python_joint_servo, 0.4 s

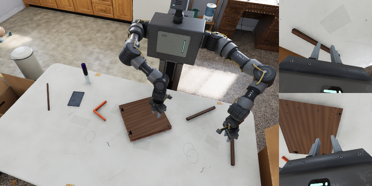R joints 101 -6 -118 82 -62 15 -148, 522 8 157, 0 0 -100, 55 84 0, 36. L joints 96 49 -125 86 -66 -1 -121, 518 484 90, -2 16 -99, -93 -36 -5, 32. Torso joints 752. Base. Camera 1205 92 1166, -62 -19 -76, -30 95 1
right.servo_j([1.767, -0.097, -2.062, 1.437, -1.087, 0.258, -2.586])
right.gripper.move(0.036)
left.servo_j([1.668, 0.852, -2.176, 1.506, -1.151, -0.024, -2.112])
left.gripper.move(0.032)
torso.move(0.752)
base.move(0.000, 0.000, 0.000)

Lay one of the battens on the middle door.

right.servo_j([1.768, -0.097, -2.062, 1.438, -1.088, 0.258, -2.586])
left.servo_j([1.529, 0.871, -2.044, 1.208, -1.113, 0.093, -1.659])
